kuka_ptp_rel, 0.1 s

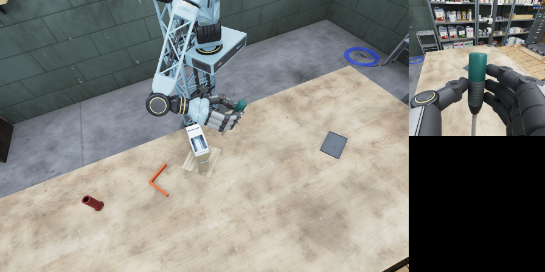R joints 43 35 -31 108 75 100 -55, 506 -409 396, 73 61 -31, 64 -77 -3, 25, tips 0 -26 175, 30 23 178, 0 23 178, -30 23 178. Torso joints 526. Base. Camera 770 -830 970, -42 39 -82, 78 62 -10

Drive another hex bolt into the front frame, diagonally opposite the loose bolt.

PTP_REL {A1 2.13, A2 -0.22, A3 -0.39, A4 1.45, A5 1.00, A6 1.11, A7 -1.25}
GRIP(10.7)
